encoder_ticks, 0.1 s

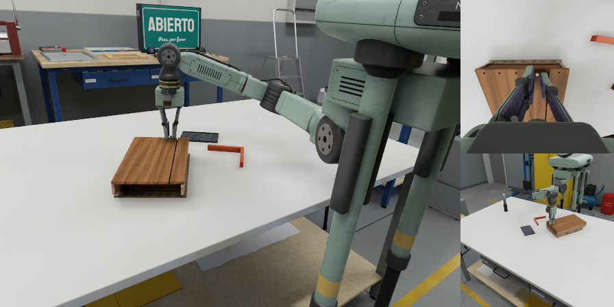R joints 22 88 -71 87 86 -109 94, 756 189 90, 1 0 -100, -50 -87 0, 11. Torso joints 561. Base. Camera -174 598 460, 75 -53 -40, -56 -83 5
2295,3052,1243,3034,3031,810,3117,11,561,0,0,2048

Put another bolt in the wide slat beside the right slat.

2311,3049,1216,3042,3034,836,3122,11,589,0,0,2048
